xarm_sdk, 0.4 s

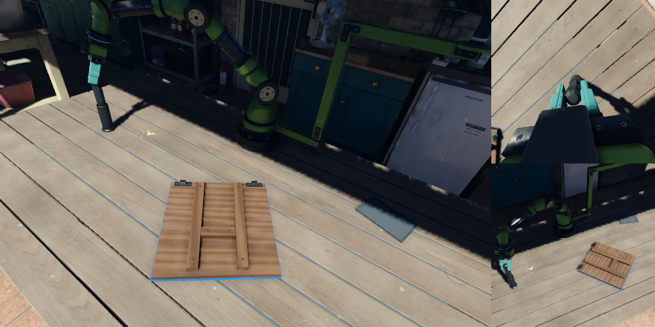R 326 -490 205, 31 -19 -93, -53 -85 0, 29. Camera 792 431 593, -67 -40 -62, -57 82 8
arm.set_servo_cartesian([326.1, -490.4, 204.8, 179.9, -21.2, -31.8])
arm.set_gripper_position(262)

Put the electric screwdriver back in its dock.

arm.set_servo_cartesian([327.8, -489.7, 203.7, 180.3, -21.6, -31.9])
arm.set_gripper_position(438)
